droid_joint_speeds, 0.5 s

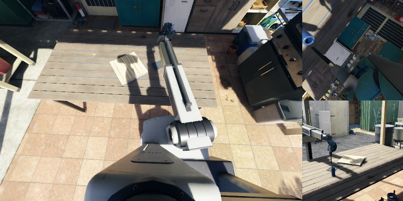R joints -10 84 194 -72 -30 -15, 904 16 289, 54 -82 -18, 80 57 -17, 26, tips 15 26 122, 21 69 122, 5 66 124, -12 64 119, -27 66 108. Torso joints 690. Base. Camera 11 173 884, 36 1 -93, 3 -100 0

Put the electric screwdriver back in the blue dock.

[-0.02, -0.05, 0.007, -0.24, 0.03, 0.13, 0.88, 0.000, 0.000, 0.000, 0.000, 0.000, 0.000, 0.000, -0.001, -0.003, 0.000, 0.000, 0.000, 0.000, 0.000, 0.000, 0.000, 0.000, 0.000, 0.000]
